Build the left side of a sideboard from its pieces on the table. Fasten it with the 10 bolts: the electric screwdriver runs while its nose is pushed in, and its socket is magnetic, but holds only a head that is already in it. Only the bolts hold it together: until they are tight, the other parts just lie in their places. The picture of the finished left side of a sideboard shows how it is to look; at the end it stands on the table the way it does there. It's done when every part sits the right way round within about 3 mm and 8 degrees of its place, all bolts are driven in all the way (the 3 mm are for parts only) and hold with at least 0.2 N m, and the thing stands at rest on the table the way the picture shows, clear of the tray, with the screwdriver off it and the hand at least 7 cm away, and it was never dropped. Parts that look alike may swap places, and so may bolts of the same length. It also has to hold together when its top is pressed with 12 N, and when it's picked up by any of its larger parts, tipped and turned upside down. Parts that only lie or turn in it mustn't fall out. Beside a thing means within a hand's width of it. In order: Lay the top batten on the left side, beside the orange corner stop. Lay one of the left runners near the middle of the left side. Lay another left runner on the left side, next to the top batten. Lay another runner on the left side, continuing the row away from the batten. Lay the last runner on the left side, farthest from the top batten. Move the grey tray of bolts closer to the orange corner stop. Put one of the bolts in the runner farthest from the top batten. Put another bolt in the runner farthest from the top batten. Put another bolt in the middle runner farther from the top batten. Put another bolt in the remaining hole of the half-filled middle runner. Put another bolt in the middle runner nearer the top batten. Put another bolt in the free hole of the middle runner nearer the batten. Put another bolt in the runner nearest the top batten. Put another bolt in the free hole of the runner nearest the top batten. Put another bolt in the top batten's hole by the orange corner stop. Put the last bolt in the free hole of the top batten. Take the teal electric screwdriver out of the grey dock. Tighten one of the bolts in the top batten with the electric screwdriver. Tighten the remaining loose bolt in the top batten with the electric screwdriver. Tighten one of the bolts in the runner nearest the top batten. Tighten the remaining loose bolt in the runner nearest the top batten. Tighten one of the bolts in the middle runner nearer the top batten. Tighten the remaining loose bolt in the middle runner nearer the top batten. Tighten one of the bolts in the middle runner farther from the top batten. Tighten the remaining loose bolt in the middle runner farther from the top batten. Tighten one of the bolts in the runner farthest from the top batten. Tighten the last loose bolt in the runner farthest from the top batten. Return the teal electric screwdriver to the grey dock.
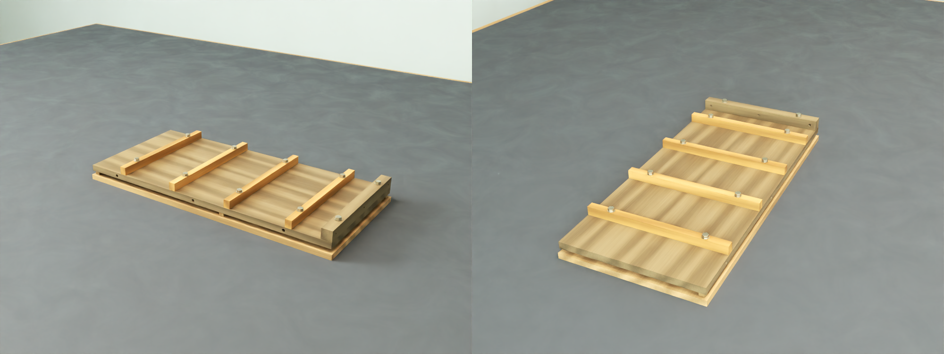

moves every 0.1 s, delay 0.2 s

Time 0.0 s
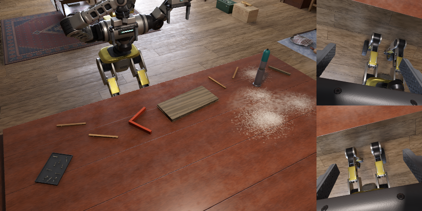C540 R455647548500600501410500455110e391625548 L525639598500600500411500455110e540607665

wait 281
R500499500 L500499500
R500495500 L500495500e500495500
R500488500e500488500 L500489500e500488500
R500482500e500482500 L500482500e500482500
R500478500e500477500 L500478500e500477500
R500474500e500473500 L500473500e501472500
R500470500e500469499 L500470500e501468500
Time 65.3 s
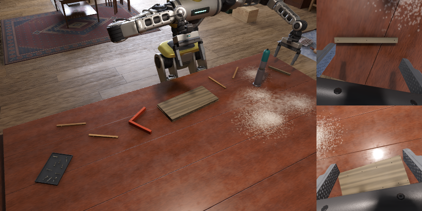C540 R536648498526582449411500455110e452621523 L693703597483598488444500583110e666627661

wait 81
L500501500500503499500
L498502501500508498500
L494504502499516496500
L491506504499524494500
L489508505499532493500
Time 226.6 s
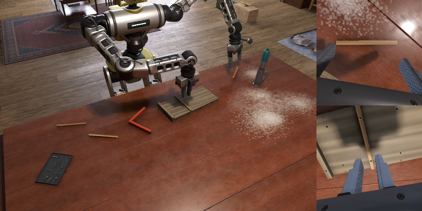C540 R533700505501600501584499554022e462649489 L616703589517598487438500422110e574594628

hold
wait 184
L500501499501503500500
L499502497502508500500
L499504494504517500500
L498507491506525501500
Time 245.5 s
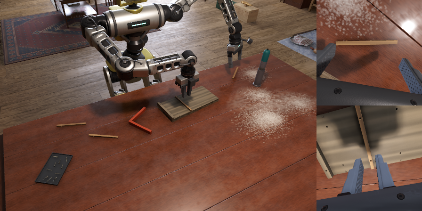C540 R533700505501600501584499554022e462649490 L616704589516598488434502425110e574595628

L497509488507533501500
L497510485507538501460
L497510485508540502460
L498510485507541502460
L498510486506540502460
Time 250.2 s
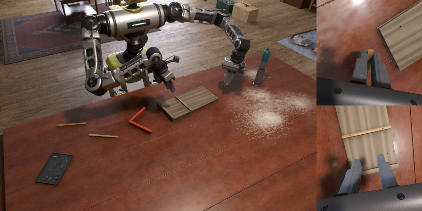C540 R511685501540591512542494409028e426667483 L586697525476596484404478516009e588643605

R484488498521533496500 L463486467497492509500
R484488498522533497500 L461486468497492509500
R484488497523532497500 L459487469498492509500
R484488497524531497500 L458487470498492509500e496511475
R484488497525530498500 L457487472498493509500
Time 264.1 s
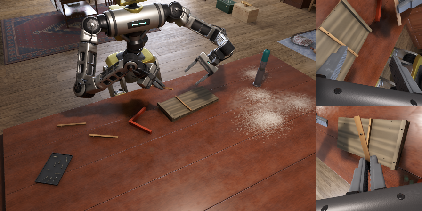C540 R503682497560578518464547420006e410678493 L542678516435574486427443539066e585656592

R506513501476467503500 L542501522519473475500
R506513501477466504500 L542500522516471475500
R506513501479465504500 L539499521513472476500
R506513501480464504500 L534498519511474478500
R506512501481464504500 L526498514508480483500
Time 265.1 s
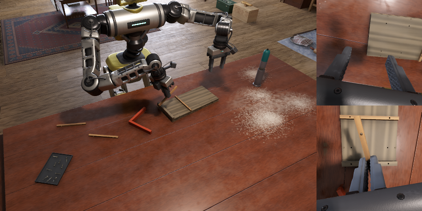C540 R509695498529595510575484436006e425665482 L572678532500600500410500457059e589641600

R506511501490461507500
R507511501491461507500 L500500500
R508511500492461507500
R510512499493462507500
R510514498495467507500
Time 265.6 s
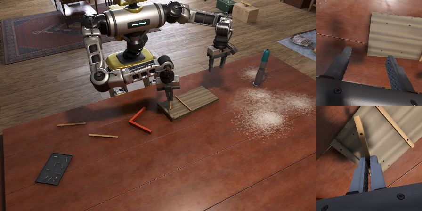C540 R513701498512599505599488506006e436657480 L572678532500600500410500457059e589642599

R508515499497474505500
R505516499498484503500
R503517500499492501500
R501515500
R500510500500499500500
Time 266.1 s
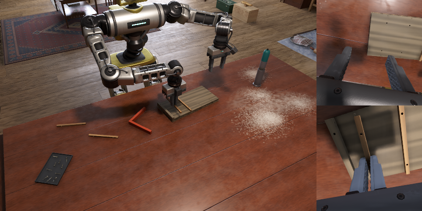C540 R517710498500600501585499552006e446655482 L572677532500600500410500457059e589642599

R500505500
hold
hold
hold
hold
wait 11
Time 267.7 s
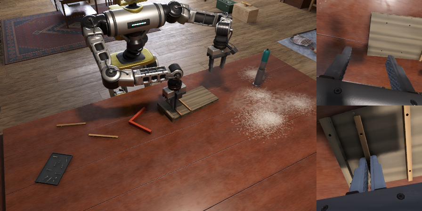C540 R517713498500600501585499553006e446656483 L572678532500600500410500457059e589641599

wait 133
R497501502
R494502503500499500500
R493503504
hold
hold
hold
hold
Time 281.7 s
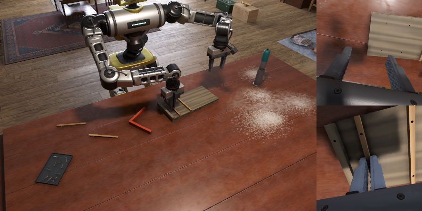C540 R515714499500600501585499553006e444657483 L572677532500600500410500457059e589641599

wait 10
R500502500 L500502500
R500505500e500507501 L500505500
R500507500 L500507500
R500506500 L500506500
R500500500 L500499500
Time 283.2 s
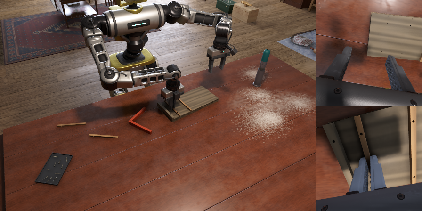C540 R515715499500600501585499553006e444658483 L572679532500600500410500457059e589642599

hold
hold
L500500500
hold
hold
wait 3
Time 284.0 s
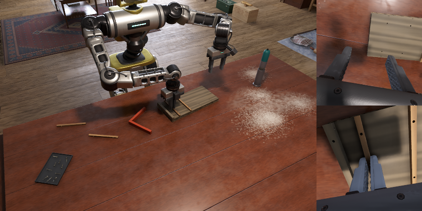C540 R515715499500600501584499554006e444658483 L572679532500600500410500457059e589643599

R500501500
R500502500
R500503499
R501503499
hold
R501503500500499500500
R501504501
R500503501500501500500
hold
R499503501
R499503500
R499503499500499500500
hold
R500503499500500500500
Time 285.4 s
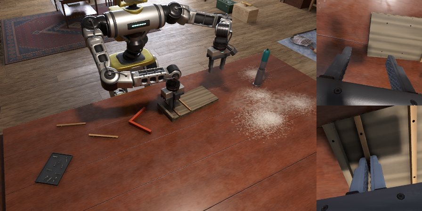C540 R515715499500600501585499553006e444658483 L572679532500600500410500457059e589643599

R501504499500501500500
R501504500500502500500
hold
R500503500500500500500
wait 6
Re498510505
hold
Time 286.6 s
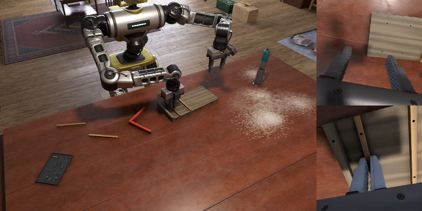C540 R515715499500600501585499553006e445658483 L572679532500600500410500457059e589643599

hold
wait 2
L500499500
R500502500 L500498500
hold
hold
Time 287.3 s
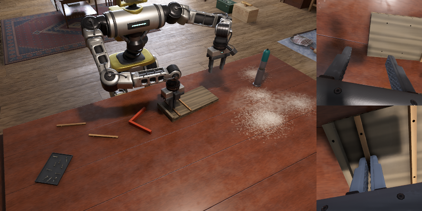C540 R515715499500600501585499553006e444661484 L572679532500600500410500457059e589643599

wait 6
R500502500500500500516
hold
hold
hold
hold
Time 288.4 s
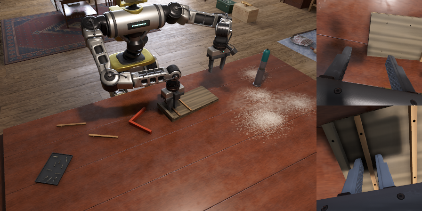C540 R515715499500600501585500553022e444661484 L572679532500600500410500457059e589643599

R500497500
R499494500
R500487499
R502480496
R504476494
R505476494
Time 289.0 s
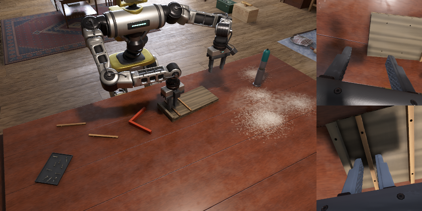C540 R515711498500600501585499553022e444660484 L572679532500600500410500457059e589643599

R504479494
R503485495
R502492496
hold
hold
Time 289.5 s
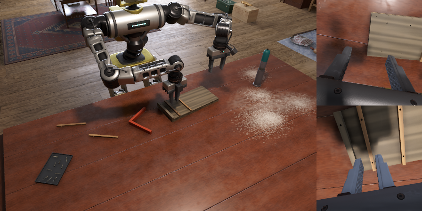C540 R517701495500600501585499553022e446654482 L572679532500600500410500457059e589643599

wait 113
R499500499
R495499497501501500500
R489500494501502500500
R479501489501503500500
R470502485502504500500
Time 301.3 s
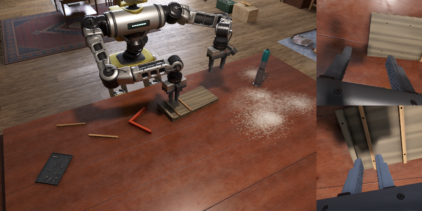C540 R516700494500600501585499553022e446654481 L572679532500600500410500457059e589643599

R462502482503505501500
R458501480503506501540
R457501478503506501540
R457502478503506501540
R458502478503507501540
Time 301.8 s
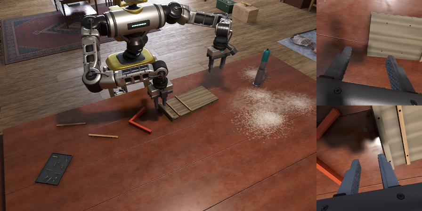C540 R497701485500600505589497545046e428655476 L572679532500600500410500457059e589643599

R458501478503507502539
R458500478504506502500
R457500478503506501500
R457501478503506501500e462490505
R457502479503506502500
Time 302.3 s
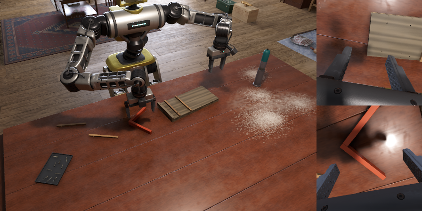C540 R474702473499599512594497533110e405654476 L572679532500600500410500457059e589643599

R457502478503506502500
R456502478503507502500
R456503478503507502500
R457503478503506501500
R462502481503505501500
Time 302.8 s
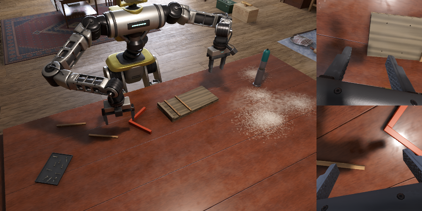C540 R450703461499599517598498521110e386649480 L572679532500600500410500457059e589643599

R468501485502504502500
R478501490501503502500
R486502494500502501500
R493501497500501500500
hold
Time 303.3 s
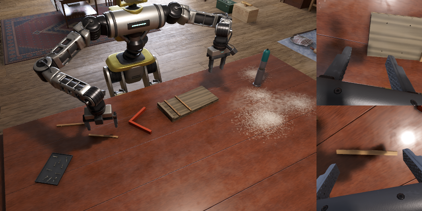C540 R434704453498598521599499514110e377646484 L572679532500600500410500457059e589643599

hold
hold
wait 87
R501500500500501500500
R502501500499505501500
R503502500499511502500
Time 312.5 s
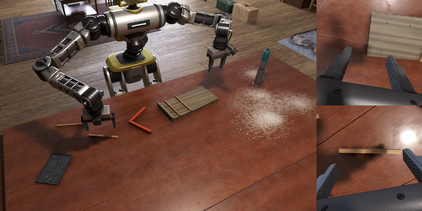C540 R432704453498598521599499513110e376646485 L572679532500600500410500457059e589643599

R505504500498519503500
R507505500496526504500
R509507500495533505500
R511507500495537505460e504502499
R511507501496539505460
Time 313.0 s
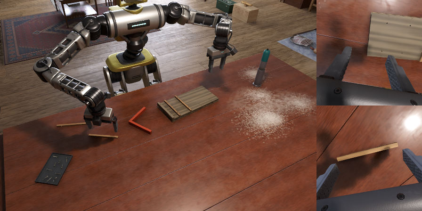C540 R436706452499599516596505473110e377647485 L572679532500600500410500457059e589643599

R510507501495539505460
R510507501495539504460
R511506500495539503500
R510507500495540502500
R509507500496539501500
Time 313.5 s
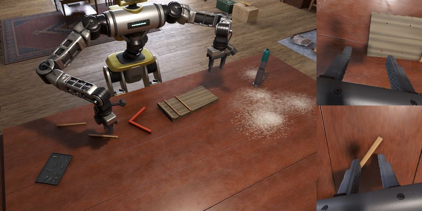C540 R441709453500600509559507419030e379649485 L572679532500600500410500457059e589642600

R509507501496535501500
R508509501497530501500
R506512500497522500500
R504514499498514500500
R501514500499507500500
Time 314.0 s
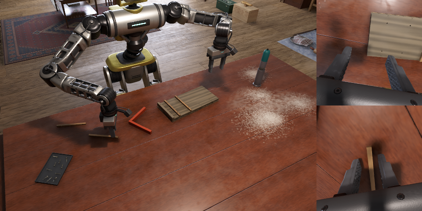C540 R446715453501600501496501400030e381654485 L572679532500600500410500457059e589642600

R500513500
R500509500
R500505500
hold
R500502500500500500470
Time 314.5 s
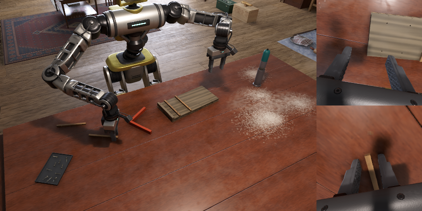C540 R446720453501600500490500401030e382657486 L572679532500600500410500457059e589642600

Re500497498
hold
R499502501
hold
hold
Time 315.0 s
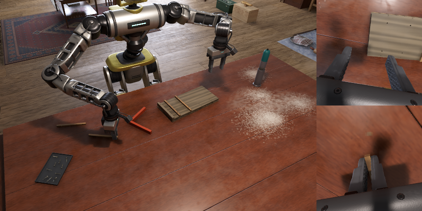C540 R446720453501600500489500401009e382656485 L572679532500600500410500457059e589642600

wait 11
R499500501 L498500499
R499496501 L493499497499500502500
R501488501501501500500 L484498493497501505500
R505479502501502498500 L472496487494501508500
R512474505502505496500 L461495482492501510500
R521472510503509493500 L453496480491501512500
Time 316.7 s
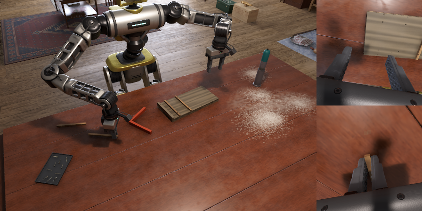C540 R447717453501600501488501401009e381654485 L567678530495600497409494458059e589644597

R530472515505513490500 L448497479490501514468
R536474519506516488500 L448497478489502515500
R540476520507517487500 L450495478489502514500
R541478521508517486500 L451494479489501514500
R541478521509517486500 L450493478489501514500
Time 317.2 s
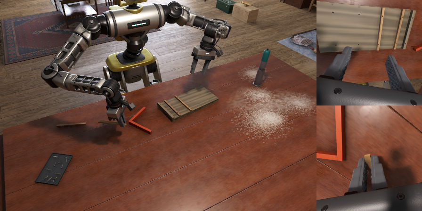C540 R459703459516599505471510405009e383654484 L544676520474595482413469463059e587651590

R540477521511517487500 L449493478489501514500
R540476520511517487500 L451494478489502514500
R541476520512516487500 L457494481490501513500
R541476520513516487500 L465494485492501510500
R540475519514515488500e517507498 L475496489494501507500
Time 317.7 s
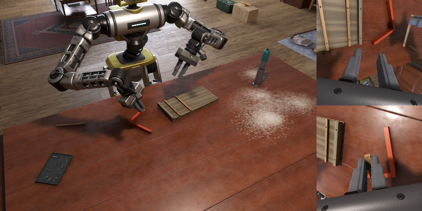C540 R481691471542590513448536422009e390659483 L517673508450580465423441474027e581662580

R537476518513514489500 L485498493496500504500
R534479516512512490500
R528483513510510491500
R519489509507507494500 L500500500
R510493506504504497500
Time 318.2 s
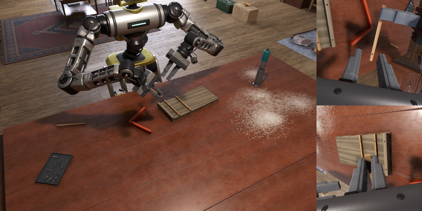C540 R502678481564575519441563450009e400663482 L505671503442570459431431481027e576668575

R504497502
R501499500
R500500500500500500500
hold
hold
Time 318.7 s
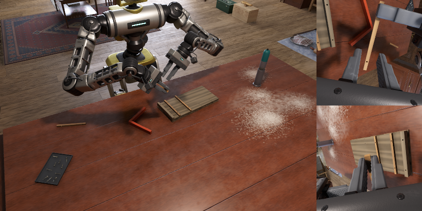C540 R507674483569569519441570459009e403665482 L505671503442570459431431481027e576668575

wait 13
L500500499
L499501498
L498503497
L496505494
L495507492
L493508490500500501500
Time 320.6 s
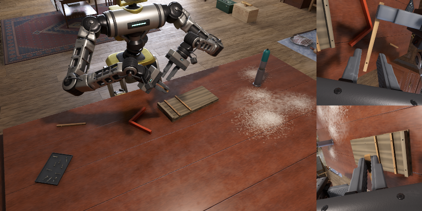C540 R507675483569569519441570459009e403665482 L504672502442570459430431481027e575668574

L493509490
L494508490
L495506492
L496504495
L498502497
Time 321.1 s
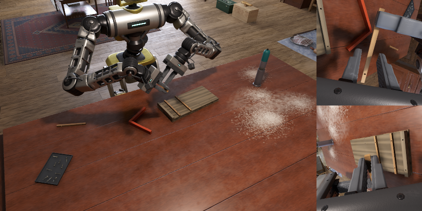C540 R507675483569569519441570459009e403665482 L501675497441569459431430481027e572671571

L500501498
hold
hold
L500500500500500500472
hold
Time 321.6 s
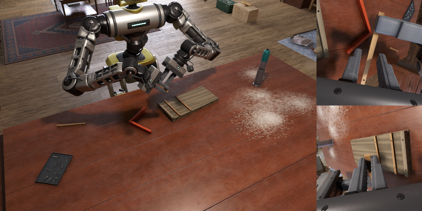C540 R507674483569569519441570459009e403665482 L500677495441569459431430481027e571671569

hold
hold
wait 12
R500500500500500500517
hold
hold
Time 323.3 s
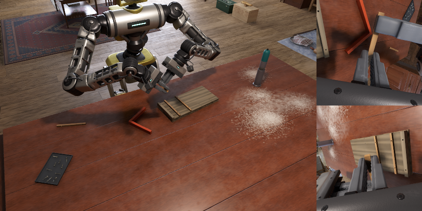C540 R507675483569569519441570459009e403665482 L500677495441569459431430481006e571671569

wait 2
R498498499
R494494498
R485489496499498500500
R476486495497496500500
R467489494492491501500 L501501501501499499500
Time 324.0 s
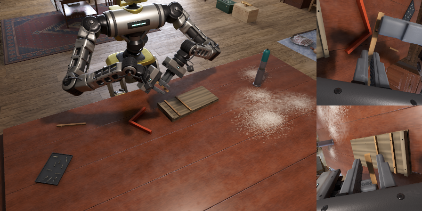C540 R506673483569569519441570459026e403664482 L500677495441569459431430481006e571671569

R461496494487484502500 L504503502502499498500
R456505493482477502500 L510507505504499496500
R453513494479472503540 L518513509507498493500
R451517495478468503540 L527519513510497490500
R451518495478467503540 L535523517512497486500
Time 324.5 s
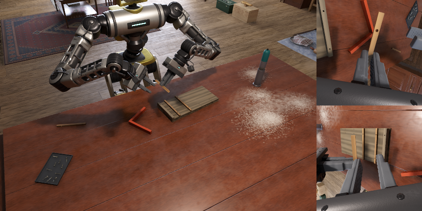C540 R488670480564574520453558434026e388658483 L502678496444573460429433478006e572670570

R451518495479466503540 L540526520514496484500
R451519495480465503530 L541526521514495484500
R450519495482464503500 L541526523514495484500
R450518495484463503500 L541524525514496484500
R450518495485463503500 L540523525513496484500
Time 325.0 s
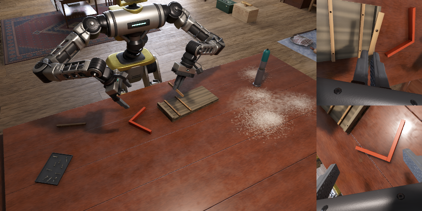C540 R461680477547586522503523403110e371651491 L521691506466591475418459460006e578665575

R451517495486463502500 L538522523512496485500
R451517495488462502500 L532522520510496487500
R451518494490461503500 L524522514507497490500
R451519495491461503500 L515520508505498494500
R450518496492461503500 L507517504
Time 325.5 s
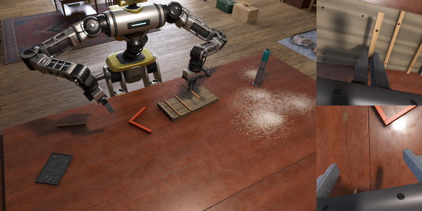C540 R431690474525594523571498429110e357638502 L542704519496600497415495447006e582661582

R450517495494461502500 L502513502
R450517494496460502500 L500509500
R453515494497463503500 L499505499
R458513495498467503500
R468510496499474502500
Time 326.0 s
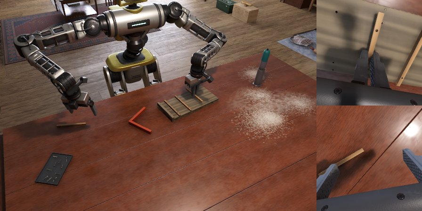C540 R404700471505597522600496495110e352627508 L545712521499600500416500446006e581662583

R479507497499482501500 L500500500
R489504499500490501500
hold
hold
hold
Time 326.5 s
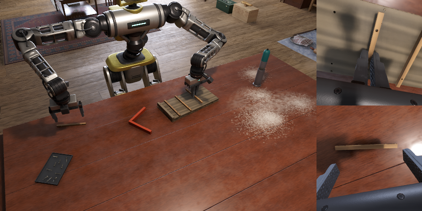C540 R392704470494598520595499530110e351624509 L545712520499600500416500446006e581663583

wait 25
L500502497500500499500
L499504494
L499505493
L500503495
L500501498
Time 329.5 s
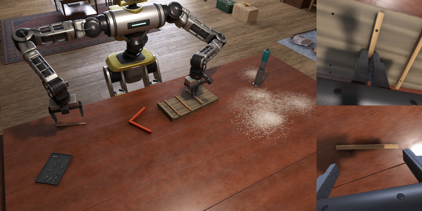C540 R392704470494598520595499530110e351624509 L545713519500600500416500446006e580664581

hold
hold
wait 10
R500502500 L500502500
R500505500 L500505500e499507499
R500507500 L500507500
